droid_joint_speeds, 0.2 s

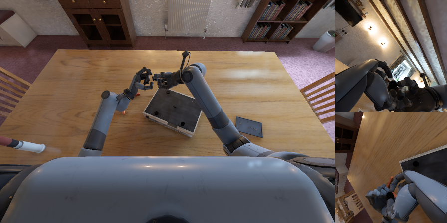R joints 17 14 -26 111 54 -72 121, 537 73 208, 0 100 0, 34 0 -94, 8, tips 17 28 107, 25 62 109, 6 44 71, -13 40 63. L joints -3 19 -6 104 121 -38 -19, 543 76 206, 12 -99 5, -93 -13 -34, 19, tips 18 -22 108, 26 -70 109, 6 -44 75, -13 -40 66. Torso joints 675. Base. Head 0 62. Camera 114 0 650, 47 0 -88, 0 -100 0

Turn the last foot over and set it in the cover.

[0.00, 0.00, 0.00, 0.00, 0.00, 0.00, 0.00, 0.93, 0.000, 0.000, 0.000, 0.000, 0.000, 0.000, 0.000, 0.000, 0.000, 0.000, 0.000, 0.000, 0.00, -0.03, -0.01, 0.00, 0.00, 0.02, -0.02, 0.81, 0.000, 0.000, 0.000, 0.000, 0.000, 0.000, 0.000, 0.000, 0.000, 0.000, 0.000, 0.000, 0.000, 0.000, 0.000, 0.00, 0.00, 0.00]
